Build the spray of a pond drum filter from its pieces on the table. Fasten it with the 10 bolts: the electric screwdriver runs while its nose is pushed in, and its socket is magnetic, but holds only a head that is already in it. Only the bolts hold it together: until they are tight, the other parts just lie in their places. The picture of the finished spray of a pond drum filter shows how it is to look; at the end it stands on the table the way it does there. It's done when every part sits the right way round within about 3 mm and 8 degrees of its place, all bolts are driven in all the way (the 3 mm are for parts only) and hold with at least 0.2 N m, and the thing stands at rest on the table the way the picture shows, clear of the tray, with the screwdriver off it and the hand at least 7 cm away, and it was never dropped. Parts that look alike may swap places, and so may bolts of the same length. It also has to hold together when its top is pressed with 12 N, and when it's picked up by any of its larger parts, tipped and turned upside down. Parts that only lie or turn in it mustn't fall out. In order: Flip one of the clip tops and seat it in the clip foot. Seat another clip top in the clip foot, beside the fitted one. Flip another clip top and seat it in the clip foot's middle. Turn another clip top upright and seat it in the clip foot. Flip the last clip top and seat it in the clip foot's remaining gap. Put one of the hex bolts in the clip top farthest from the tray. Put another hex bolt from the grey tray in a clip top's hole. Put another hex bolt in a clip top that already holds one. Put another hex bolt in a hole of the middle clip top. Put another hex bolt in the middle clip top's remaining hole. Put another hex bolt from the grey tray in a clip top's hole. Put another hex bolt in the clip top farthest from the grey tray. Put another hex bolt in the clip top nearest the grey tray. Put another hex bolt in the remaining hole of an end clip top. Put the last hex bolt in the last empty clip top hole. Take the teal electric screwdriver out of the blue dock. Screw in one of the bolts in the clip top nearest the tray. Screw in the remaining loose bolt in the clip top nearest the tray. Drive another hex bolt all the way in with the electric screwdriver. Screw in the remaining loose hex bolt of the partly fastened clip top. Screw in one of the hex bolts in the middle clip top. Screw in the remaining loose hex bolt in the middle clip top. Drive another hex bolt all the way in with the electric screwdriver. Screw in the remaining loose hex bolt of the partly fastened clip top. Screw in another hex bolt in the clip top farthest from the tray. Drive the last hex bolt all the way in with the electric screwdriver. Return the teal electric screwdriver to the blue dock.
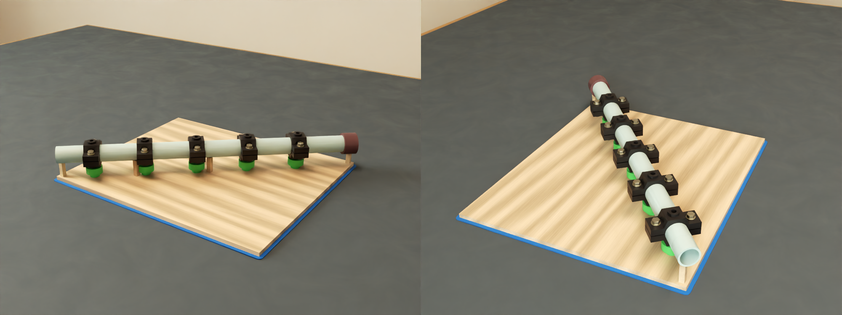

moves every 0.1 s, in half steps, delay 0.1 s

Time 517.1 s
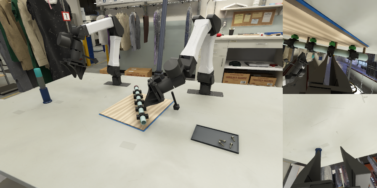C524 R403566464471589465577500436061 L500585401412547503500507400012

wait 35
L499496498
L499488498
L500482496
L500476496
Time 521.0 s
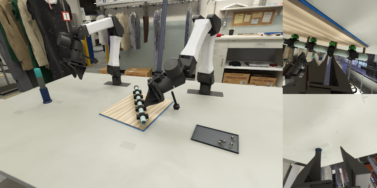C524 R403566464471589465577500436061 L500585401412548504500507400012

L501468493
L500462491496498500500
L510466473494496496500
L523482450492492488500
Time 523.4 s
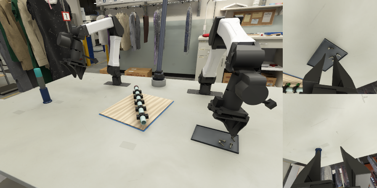C524 R403566464471589465577500436061 L575590356486599505493504400026

L508514498
L503512501502502499500
L501510502
hold
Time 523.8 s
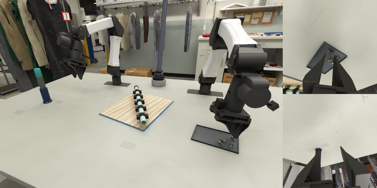C524 R403566464471589465577500436061 L576591356487599506492505400026

hold
L503506501
hold
hold
hold
L503506501502500499500
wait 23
L501504502
L500494500500500500500
L502484499
L499478498
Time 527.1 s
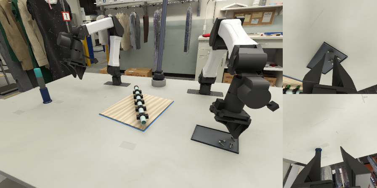C524 R403566464471589465577500436061 L576591356487599506492505400026

L504476498
L503482496497490499500
L500488496496478497500
L499490489496460497500
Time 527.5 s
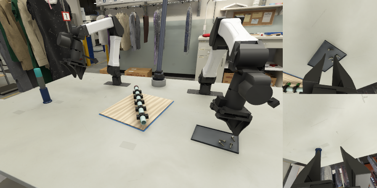C524 R403566464471589465577500436061 L576588356487599506494505400026

L498492481493444499493
L492500477491432500500
L489508481492424502494
L486512480492426502500
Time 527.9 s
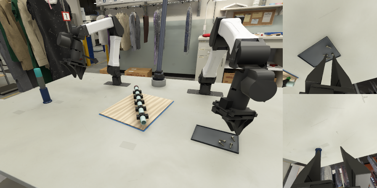C524 R403566464471589465577500436061 L575587353487599496535501406016

L486510480493432503500
L489510481494442505500
L485510483495452504500
L490512487497464504500
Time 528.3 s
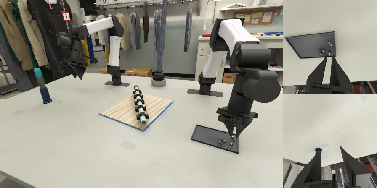C524 R403566464471589465577500436061 L572589350488598487572499431016

L497516493499474503503
L496516495499484503500
L496518497500492500495
L498516501
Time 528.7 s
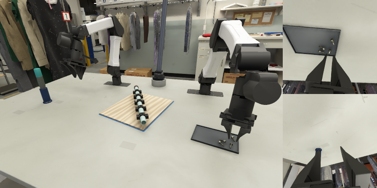C524 R403566464471589465577500436061 L571590348488598483582500443018

hold
hold
L503510501
hold
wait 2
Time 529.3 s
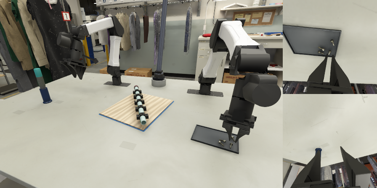C524 R403566464471589465577500436061 L571591348489598483582500443014

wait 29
L498514501502496499500
L495520503502492499500
L495524503502492499500
L496524502
L498522501500498500500
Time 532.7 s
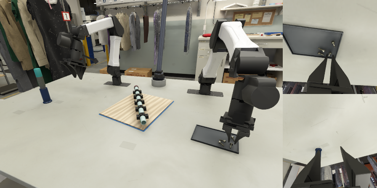C524 R403566464471589465577500436061 L570593348489598483584500446014

L499518503
L497514504
hold
L499510503502500499486
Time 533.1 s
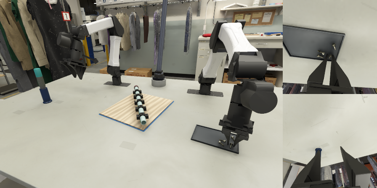C524 R403566464471589465577500436061 L570596348489598483585500447014

hold
hold
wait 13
L499508503
L500498500
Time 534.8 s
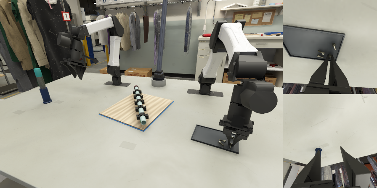C524 R403566464471589465577500436061 L570596348489598483585500447008

L500486500500500500500
L497480499
L496480500
L491482504500510500500
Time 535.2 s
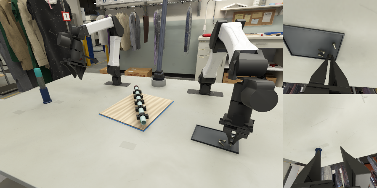C524 R403566464471589465577500436061 L571594349489598484585500447008

L490486511500520500500
L481486520501534502500
L475484527501546502500
L470484534503558501500
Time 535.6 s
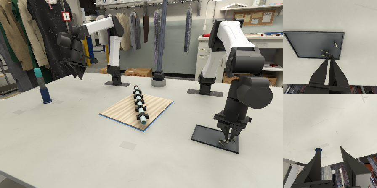C524 R403566464471589465577500436061 L568592351487598486575501434008

L466486540504566503500
L466488540504566503500
L469490537502558504500
L473494528500548504500
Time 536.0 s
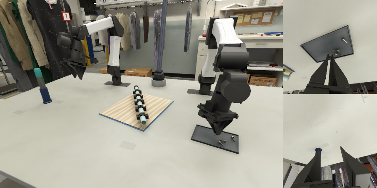C524 R403566464471589465577500436061 L562590358481598495540503409008

L477500522498540505500
L485510516499526503500
L493518510501514502500
L498520505
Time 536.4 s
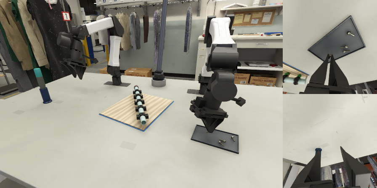C524 R403566464471589465577500436061 L558591361479598500519504402008

L496518502500502500500
L498516501
L500514500
L501516502
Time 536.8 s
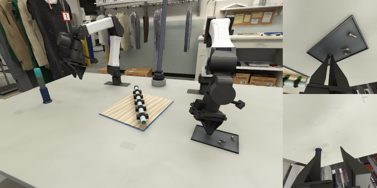C524 R403566464471589465577500436061 L558594362478598500517503402008

L499516503502500499515
L497512504502500499505
L501508502
hold
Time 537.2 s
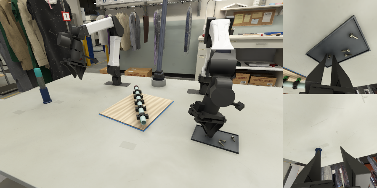C524 R403566464471589465577500436061 L558596362478598500517504402013

hold
hold
hold
hold
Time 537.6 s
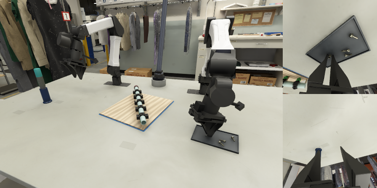C524 R403566464471589465577500436061 L558596362478598500517504402013

hold
hold
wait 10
L500500500
L500490500500500500500
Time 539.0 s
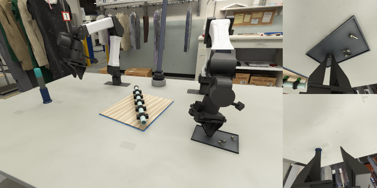C524 R403566464471589465577500436061 L558596362478598500517504402013

L500482500
L499478498
L500476500498494501500
L504476503501482502500
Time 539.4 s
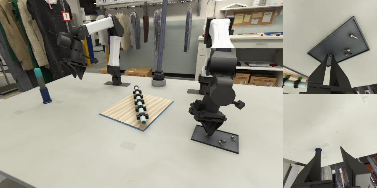C524 R403566464471589465577500436061 L559594362479598501517505402013

L508478507504464503500
L510482511506448504500
L506480517509432505500
L502478523511420506500
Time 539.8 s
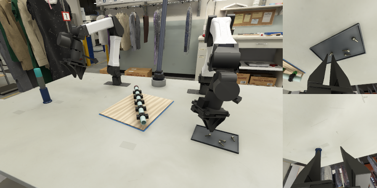C524 R403566464471589465577500436061 L560591363478597498538507408013

L500476524514412507500
L496476520515410508500
L493474514516410510500
L490474511516410510500
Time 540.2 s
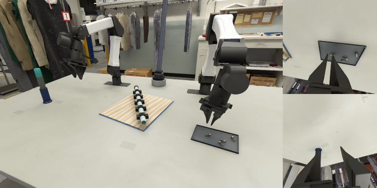C524 R403566464471589465577500436061 L560587368476597494582517445013

L490476507516410510500
L488482503519410511500
L488492499522410509500
L489506496526412508500
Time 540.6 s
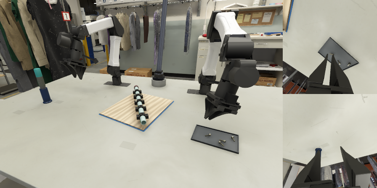C524 R403566464471589465577500436061 L558583369475596490596526506013

L492514493528412507500
L497518488528412507500
L499524485529412506500
L500528482531412505500
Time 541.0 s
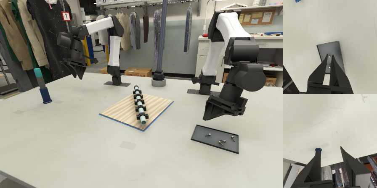C524 R403566464471589465577500436061 L556584368475597492573524564013

L505528482530416503500
L509526482528422502500
L512524483523432502500
L513522485519442502500
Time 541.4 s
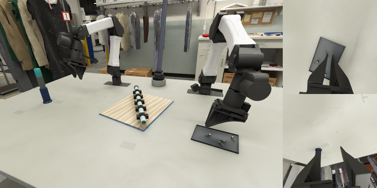C524 R403566464471589465577500436061 L557589364476597497525509597013

L510518489516454501500
L507516492513464500500
L506514495509474500500
L505510497507484501500
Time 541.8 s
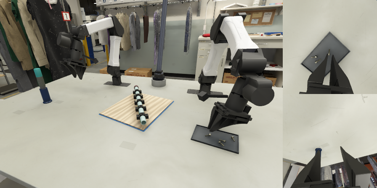C524 R403566464471589465577500436061 L559592362476597499491499600013

L504508500504488500500
L503504501
L504502500502494499500
hold
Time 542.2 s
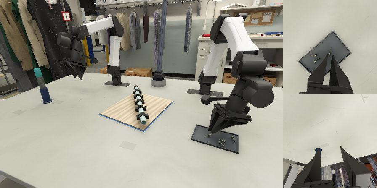C524 R403566464471589465577500436061 L559593361476597500483496598013

hold
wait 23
L502502499500500500500
L501506497500506500500
L500514496499510503500
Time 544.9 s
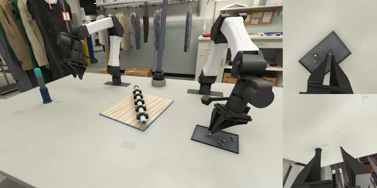C524 R403566464471589465577500436061 L559593361476597500482496598013

L499520498501510502500
L499520503
L501516502
L504512498
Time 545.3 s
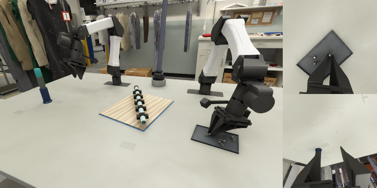C524 R403566464471589465577500436061 L559596361475597502488495599013

hold
L499508503502500499500
L500508504502500499487
hold
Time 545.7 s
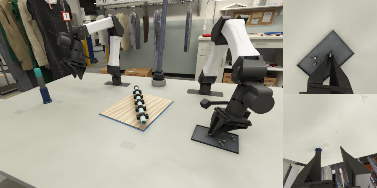C524 R403566464471589465577500436061 L559596361475597501487496599013

L502508504
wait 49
L501502502
L501492502500500500500
L504482498
L499476498
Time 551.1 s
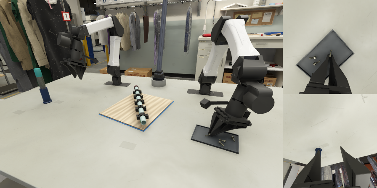C524 R403566464471589465577500436061 L559596361475597501487495599008

L492472497496504500500
L485468501490512498500
L468468506484524499500
L446470517477538498500
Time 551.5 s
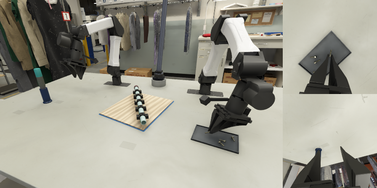C524 R403566464471589465577500436061 L558592362476597501490497599008

L426472526469552499500
L411472537462566498500
L407470546457572498500
L406468553454574497500
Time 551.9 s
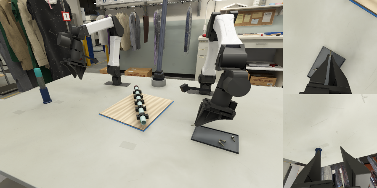C524 R403566464471589465577500436061 L544587366475596490524517596008

L406466559454576497500
L409466565453574498500
L413466569451574499500
L418466576451574499500
